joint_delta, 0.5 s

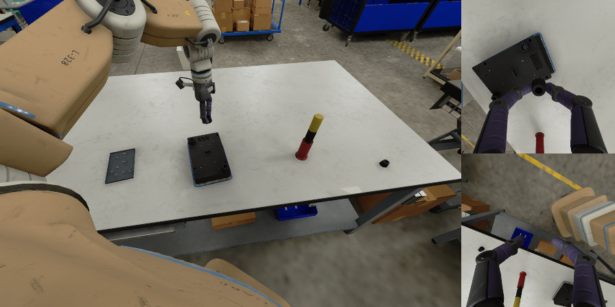R joints 137 37 -123 111 -74 32 6, 371 -294 278, 0 0 -100, -88 47 0, 46, tips 0 -32 146, 0 31 147. L joints 107 24 -134 53 -67 35 -38, 510 378 153, 0 -1 -100, 92 38 -1, 19, tips 0 19 145, 0 -17 146. Torso joints 485. Base. Head 30 50. Camera 91 37 589, 55 32 -77, 50 -87 0

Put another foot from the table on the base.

R499499499498500500499500t500499500i500501500 L500500500500500500500485t500493497i500512496 B501497484
